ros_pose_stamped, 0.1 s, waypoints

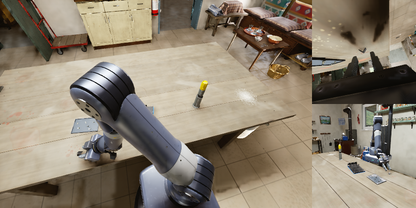R 316 425 37, 21 78 -59, -97 26 0, 36. Base. Camera 14 135 689, 60 -16 -78, -25 -97 0
pose: {position: {x: 0.3163, y: 0.4247, z: 0.0369}, orientation: {x: -0.543, y: 0.707, z: 0.276, w: 0.360}}
gripper: {position: 0.0363}
base: {forward: 0.0000, left: 0.0000, turn_left: 0.000}

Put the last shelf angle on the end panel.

pose: {position: {x: 0.3220, y: 0.4349, z: 0.0284}, orientation: {x: -0.543, y: 0.707, z: 0.280, w: 0.357}}
base: {forward: 0.0000, left: -0.0003, turn_left: 0.000}
